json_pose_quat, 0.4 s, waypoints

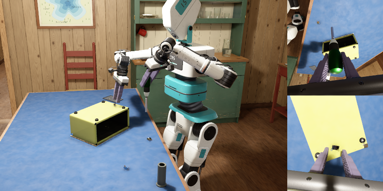R 457 -158 195, 17 -11 -98, -1 -99 11, 41. L 443 191 392, 15 -53 -83, 96 27 0, 38. Base. Camera 1163 1460 829, -46 -83 -33, -88 48 1
{"right": {"position": [0.457, -0.158, 0.195], "rotation": [0.056, 0.995, -0.002, 0.086], "gripper": 0.041}, "left": {"position": [0.443, 0.191, 0.392], "rotation": [0.231, 0.580, 0.762, -0.173], "gripper": 0.038}, "base": [0.000, 0.000, 0.000]}

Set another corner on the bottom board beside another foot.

{"right": {"position": [0.462, -0.161, 0.166], "rotation": [0.064, 0.994, 0.006, 0.087]}, "left": {"position": [0.443, 0.191, 0.393], "gripper": 0.000}}
